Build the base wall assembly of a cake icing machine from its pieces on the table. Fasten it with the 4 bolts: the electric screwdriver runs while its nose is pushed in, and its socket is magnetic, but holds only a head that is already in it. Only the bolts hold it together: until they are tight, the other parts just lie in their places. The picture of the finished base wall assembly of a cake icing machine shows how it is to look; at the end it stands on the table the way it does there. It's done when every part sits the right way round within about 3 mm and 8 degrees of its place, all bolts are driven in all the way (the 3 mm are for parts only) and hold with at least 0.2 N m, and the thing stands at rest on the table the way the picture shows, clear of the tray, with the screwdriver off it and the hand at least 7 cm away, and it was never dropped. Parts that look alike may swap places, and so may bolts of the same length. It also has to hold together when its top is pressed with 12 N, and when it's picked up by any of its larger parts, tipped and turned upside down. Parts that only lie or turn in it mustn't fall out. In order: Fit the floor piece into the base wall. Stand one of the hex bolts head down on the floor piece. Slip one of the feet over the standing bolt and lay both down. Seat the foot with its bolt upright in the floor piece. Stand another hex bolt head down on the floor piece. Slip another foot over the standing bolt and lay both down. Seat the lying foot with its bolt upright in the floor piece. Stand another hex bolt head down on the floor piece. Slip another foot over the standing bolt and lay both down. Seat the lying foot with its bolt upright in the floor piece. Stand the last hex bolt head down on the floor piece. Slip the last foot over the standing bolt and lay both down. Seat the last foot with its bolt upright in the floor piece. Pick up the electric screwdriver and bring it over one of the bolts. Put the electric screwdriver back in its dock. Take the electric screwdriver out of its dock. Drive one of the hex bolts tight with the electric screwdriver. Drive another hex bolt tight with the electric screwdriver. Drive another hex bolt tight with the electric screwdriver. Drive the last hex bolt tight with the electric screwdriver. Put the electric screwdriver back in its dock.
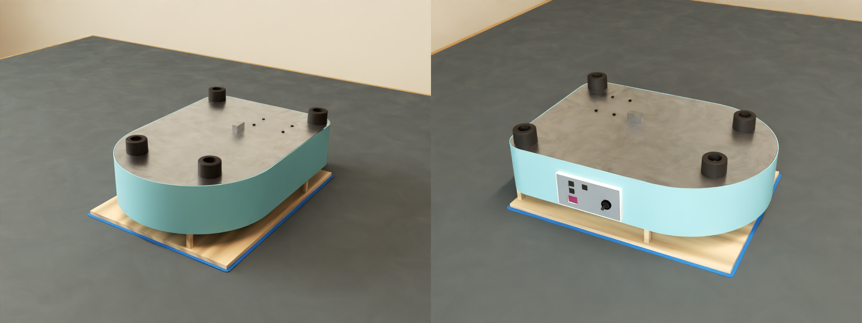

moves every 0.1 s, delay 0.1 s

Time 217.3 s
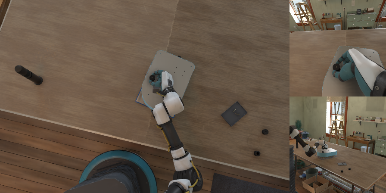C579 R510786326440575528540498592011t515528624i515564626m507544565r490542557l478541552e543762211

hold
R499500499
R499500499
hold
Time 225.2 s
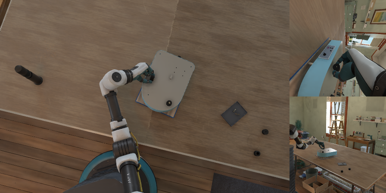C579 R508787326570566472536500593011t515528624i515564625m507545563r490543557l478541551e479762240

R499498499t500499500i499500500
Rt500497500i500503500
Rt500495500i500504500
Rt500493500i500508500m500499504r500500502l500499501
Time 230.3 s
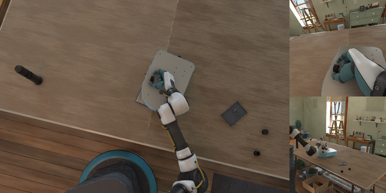C579 R510786326432568526536500593022t515521624i515573626m506543574r490540566l479539560e548759210

hold
hold
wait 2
Rt501505500i500494500
hold
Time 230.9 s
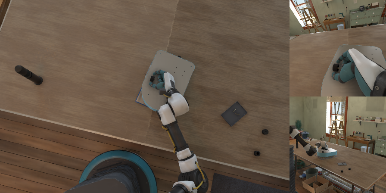C579 R510787325432568526536500593022t515521624i515573626m506543574r490540566l479539560e548759209

Rt500504500i500494500
Rt500504500i500494500
Ri500494500
Rt500504500i500494500
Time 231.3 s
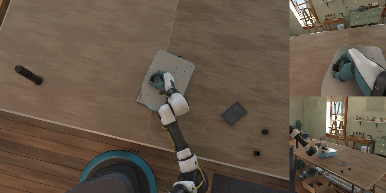C579 R510787325432568526536500593013t515526624i515566626m506543574r490540566l479539560e548759209

Rt500502499i500496498
R499499499t500507498i501492497m500500497r500500497l500500498
hold
Rt501509498m500500497r500500497l501500497
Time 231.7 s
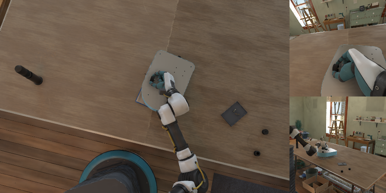C579 R510787325432568526536500593012t515526624i515563625m506544572r490540564l479539559e548759209

Rm500500497r500500497
Rt501508499m500500497l501501498
Rm500500497r500500497l500500498
Rm500500497l500500498
Rm500500497r500501497l500500498
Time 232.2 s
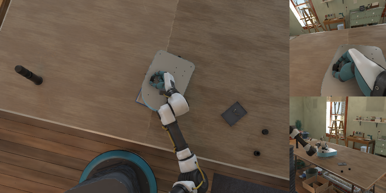C579 R510787325432568526536500593012t515526624i515563625m506544568r490540561l479540555e548759209

Rl500501498
Rm500501498
Rr500501499l500501499
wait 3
Rt500508498
hold
hold
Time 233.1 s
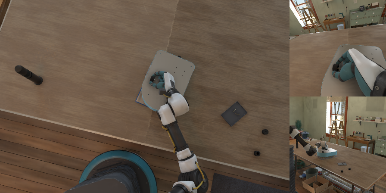C579 R510787325432568526536500593012t515527625i515564625m507545565r490542557l478541552e548759209

Ri501493499
hold
hold
hold
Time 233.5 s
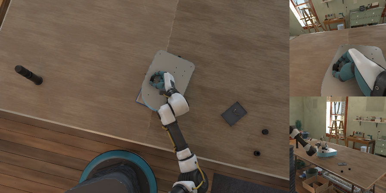C579 R510787325432568526536500593012t515527624i515564626m507545564r490542557l478541552e548759209

R499498499500500499500t501510498i502490497
R498497500499500496500t501515496i502485495
R497496500498500492500t501517495i502483494m500500499r500501499l500501499
R495495501496500488500t501519494i502483494
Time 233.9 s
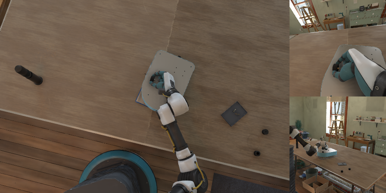C579 R510787325433570526536500593012t515527624i516563626m507545564r490542557l478541552e548759209

R495494501494500484500
R494494501493500482500t502518495l500500499
R494495502493500481500i503482494m500500499r499500499
R494496502493500481500
